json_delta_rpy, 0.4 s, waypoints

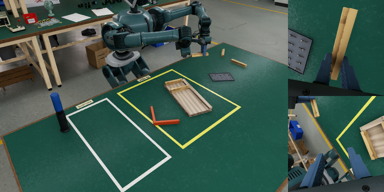R 479 -77 1012, -33 60 -73, 58 -48 -66, 44. L 443 247 870, 18 -14 -97, -77 59 -23, 18. Base. Camera 1057 -1053 1535, -54 59 -60, 75 67 -1

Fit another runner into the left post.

{"right": {"position": {"x": 3.1, "y": 13.6, "z": -3.1}, "rotation": {"roll": -0.6, "pitch": -0.2, "yaw": 1.0}}, "left": {"position": {"x": 23.5, "y": -132.1, "z": 55.1}, "rotation": {"roll": -17.6, "pitch": -12.9, "yaw": 10.0}, "grip": 0.00}}
